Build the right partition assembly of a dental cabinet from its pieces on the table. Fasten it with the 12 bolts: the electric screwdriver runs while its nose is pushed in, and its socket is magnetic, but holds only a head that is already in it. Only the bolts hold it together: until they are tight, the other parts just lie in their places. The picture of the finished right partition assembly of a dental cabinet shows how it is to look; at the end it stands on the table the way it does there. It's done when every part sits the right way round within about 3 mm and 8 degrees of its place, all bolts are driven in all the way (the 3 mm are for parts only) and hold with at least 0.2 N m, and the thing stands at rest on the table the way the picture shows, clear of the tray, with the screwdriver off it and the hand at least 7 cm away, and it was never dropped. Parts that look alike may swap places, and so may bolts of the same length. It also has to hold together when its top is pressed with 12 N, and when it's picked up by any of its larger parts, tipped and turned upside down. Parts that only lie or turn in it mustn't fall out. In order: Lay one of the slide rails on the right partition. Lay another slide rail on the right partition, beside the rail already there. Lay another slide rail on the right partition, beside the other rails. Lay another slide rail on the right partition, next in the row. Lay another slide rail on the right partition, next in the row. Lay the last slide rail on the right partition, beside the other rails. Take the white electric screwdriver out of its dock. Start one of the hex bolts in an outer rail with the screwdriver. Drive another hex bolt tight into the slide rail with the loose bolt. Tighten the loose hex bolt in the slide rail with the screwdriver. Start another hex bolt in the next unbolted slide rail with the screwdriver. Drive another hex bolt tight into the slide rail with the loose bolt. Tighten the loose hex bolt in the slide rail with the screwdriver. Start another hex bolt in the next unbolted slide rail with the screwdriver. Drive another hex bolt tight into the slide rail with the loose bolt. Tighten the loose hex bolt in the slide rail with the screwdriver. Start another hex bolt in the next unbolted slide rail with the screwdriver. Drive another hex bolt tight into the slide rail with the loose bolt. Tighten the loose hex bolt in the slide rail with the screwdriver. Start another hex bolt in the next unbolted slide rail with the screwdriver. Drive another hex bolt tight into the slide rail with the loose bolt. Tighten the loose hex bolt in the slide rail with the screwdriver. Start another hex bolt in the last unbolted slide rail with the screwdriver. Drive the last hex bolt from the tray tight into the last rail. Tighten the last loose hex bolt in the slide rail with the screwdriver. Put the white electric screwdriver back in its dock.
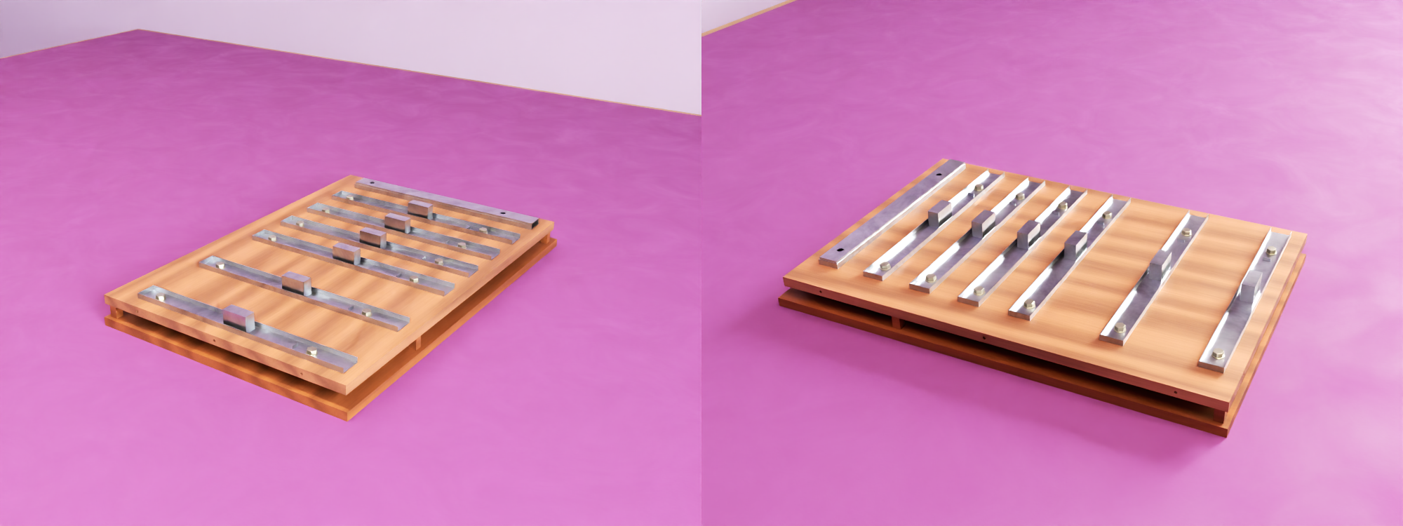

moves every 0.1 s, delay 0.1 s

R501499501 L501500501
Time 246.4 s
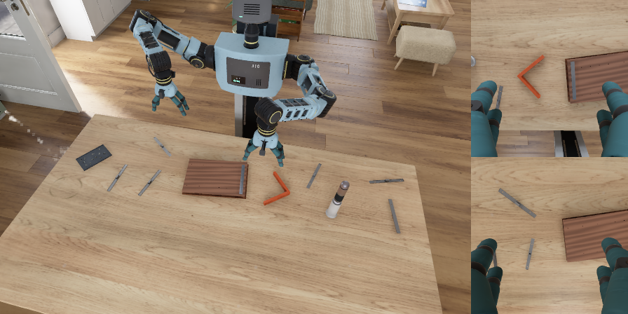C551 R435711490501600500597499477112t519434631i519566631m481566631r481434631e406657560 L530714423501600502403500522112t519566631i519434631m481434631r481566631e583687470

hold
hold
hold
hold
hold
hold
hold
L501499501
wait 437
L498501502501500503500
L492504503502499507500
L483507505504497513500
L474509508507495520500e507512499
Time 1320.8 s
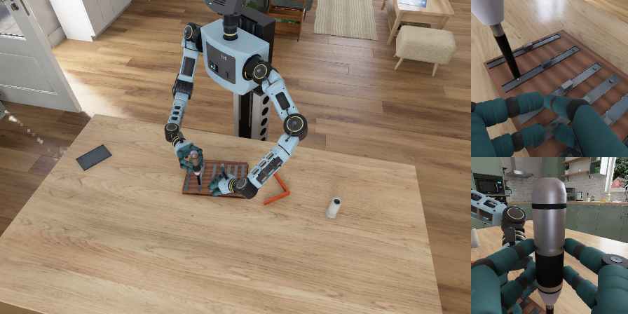C551 R460746442554499416416501446026t519479630i519521631m481521631r481479630e436746565 L478779441440559553566500575000t501500632i519487605m481487606r481513606e562712460

Ri501468484m501467483r501532484
Ri501468484m501467483r501532484
Ri501468484m501467483r501532484
Ri501468484m501467483r501532484
Ri501468484m501467483r501532484
Ri501468484m501467483r501532484
Ri501468484m501467483r501532484
R500499502i501468484m501467483r501532484
R500500502i501468484m501467483r501532484
R499501502i502468484m501467483r501532484
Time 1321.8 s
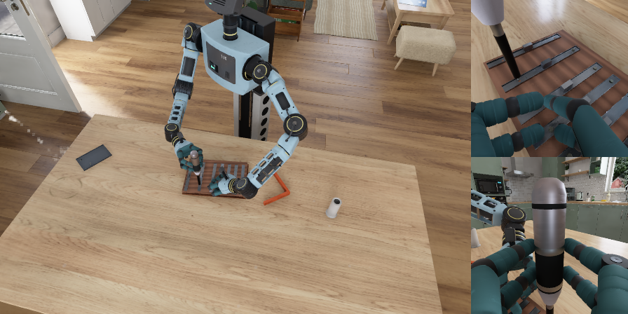C551 R460746442554499416416501446026t519479630i519521631m481521631r481479630e436746565 L478779441440559553566500575000t501500632i519487605m481487606r481513606e562712460

R499502502i502468484m501467483r501532484
R500502502i502468484m501467483r501532484
R500502502i502468484m501467483r501532484
Ri502468484m501467483r501532484
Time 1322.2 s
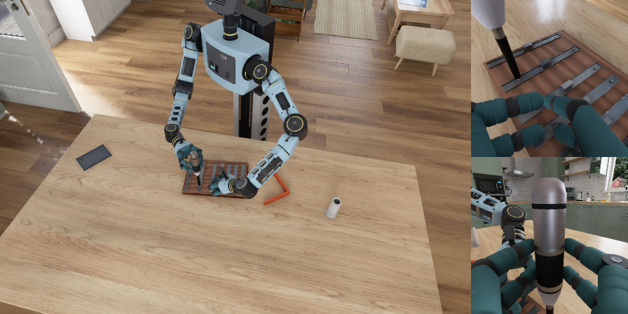C551 R460747442554499416416501446026t519479630i519521631m481521631r481479630e436746565 L478779441440559553566500575000t501500632i519487605m481487606r481513606e562712460

R500500502i502468484m501467483r501532484
R500500502i502468484m501467483r501532484
Ri502468484m501467483r501532484
R500500501i502468484m501467483r501532484
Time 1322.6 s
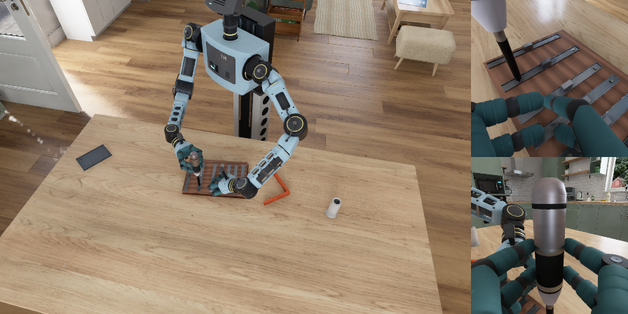C551 R460748442554499416416501446026t519479630i519521631m481521631r481479630e436746565 L478779441440559553566500575000t501500632i519487605m481487606r481513606e562712460

Ri502468484m501467483r501532484
Ri502468484m501467483r501532484
R500499502i502468484m501467483r501532484
Ri502468484m501467483r501532484
Ri502468484m501467483r501532484
Ri502468484m501467483r501532484
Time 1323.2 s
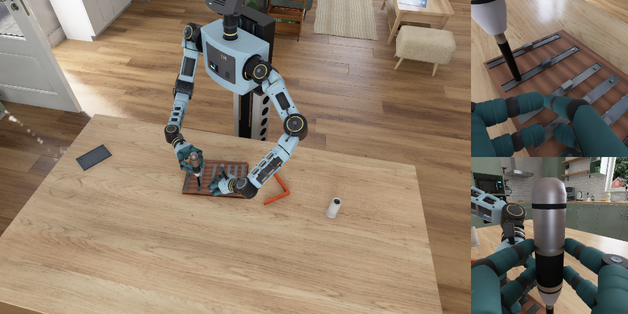C551 R460749442554499416416501446026t519479630i519521631m481521631r481479630e437746565 L478779441440559553566500575000t501500632i519487605m481487606r481513606e562712460

Ri502468484m501467483r501532484
Ri502468484m501467483r501532484
Ri502468484m501467483r501532484
Ri502468484m501467483r501532484
Ri502468484m501467483r501532484
R499498501i502468484m501467483r501532484
R498498501i502468484m501467483r501532484
Ri502468484m501467483r501532484
Ri502468484m501467483r501532484
R500499502i502468484m501467483r501532484
Ri502468484m501467483r501532484
R500500502i502468484m501467483r502532484
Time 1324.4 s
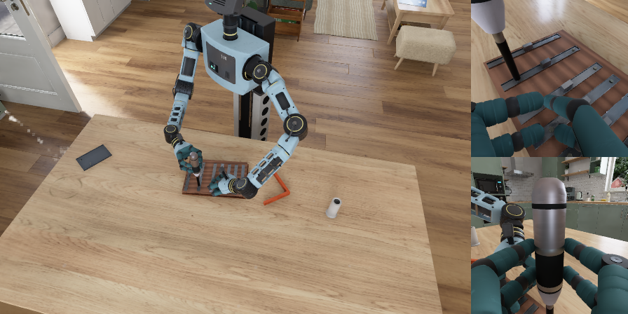C551 R459748442554499416416501446026t519479630i519521631m481521631r481479630e436746565 L478779441440559553566500575000t501500632i519487605m481487606r481513606e562712460

R500500502i502468484m501467483r502532484
Ri502468484m501467483r502532484
Ri502468484m501467483r502532484
Ri502468484m502467483r502532484
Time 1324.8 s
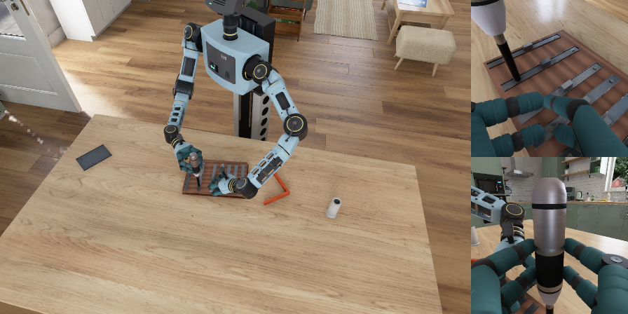C551 R459749442554499416416501446026t519479630i519521631m481521631r481479630e437746565 L478779441440559553566500575000t501500632i519487605m481487606r481513606e562712460

Ri502468484m502467483r502532484
Ri502468484m502467483r502532484
Ri502468484m502467483r502532484
Ri502468484m502467483r502532484
Ri502468484m502467483r502532484
Ri502468484m502467483r502532484
Ri502468484m502467483r502532484
Ri502468484m502467483r502532484
R500499502i502468484m502467483r502532484
R500500502i502468484m502467483r502532484
R500501502i502468484m502467483r502532484
Ri502468484m502467483r502532484
R500502501i502468484m502467483r502532484
R500503501i502468484m502467483r502532484
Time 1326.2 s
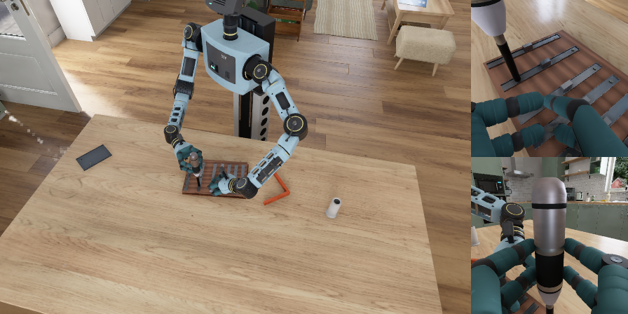C551 R459749442554499416416501446026t519479630i519521631m481521631r481479630e437746565 L478779442440559553566500575000t501500632i519487605m481487606r481513606e562712460

R500504501i502468484m502467483r502532484
Ri502468484m502467483r502532484
Ri502468484m502467483r502532484
Ri502468484m502467483r502532484
